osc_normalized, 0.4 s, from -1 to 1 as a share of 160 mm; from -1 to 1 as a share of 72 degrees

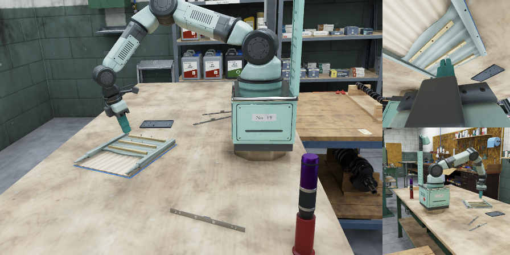R 508 -7 845, -21 -18 -96, 65 -76 0, 2. Camera 80 1213 1284, 13 -93 -33, -99 -12 -5

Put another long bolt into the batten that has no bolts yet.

[0.079, 0.260, -0.113, -0.093, 0.077, 0.247, 0.94]
